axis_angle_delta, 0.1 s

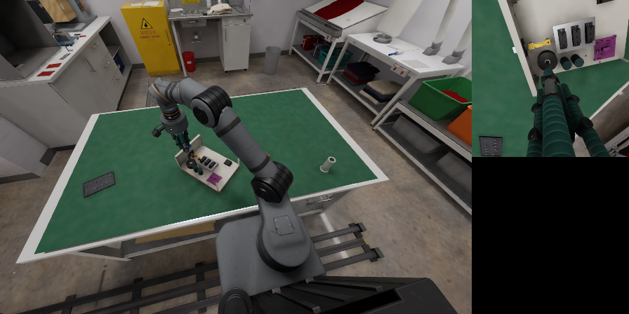R 564 288 173, 0 0 -100, -26 -97 0, 30. Base. Camera 12 153 772, 58 -13 -80, -22 -98 0

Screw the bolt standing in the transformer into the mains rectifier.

position: 0.0 0.0 -0.1; gripper: 0.0
base: 0.0 0.0 0.0
